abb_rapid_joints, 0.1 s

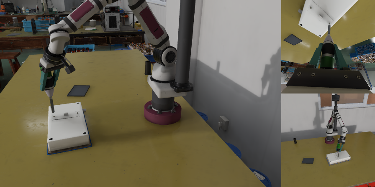R joints -13 27 99 -51 54 72, 475 0 953, 32 -37 -87, 76 65 0, 37. Camera 314 918 1303, -20 -89 -41, -97 22 0
MoveAbsJ [-12.7,27.1,98.6,-51.0,53.9,72.1], vmax, fine, tool0;
g_MoveTo 37.1;

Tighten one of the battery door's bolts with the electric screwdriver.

MoveAbsJ [-12.7,27.1,98.6,-51.1,53.8,72.3], vmax, fine, tool0;
g_MoveTo 0.0;
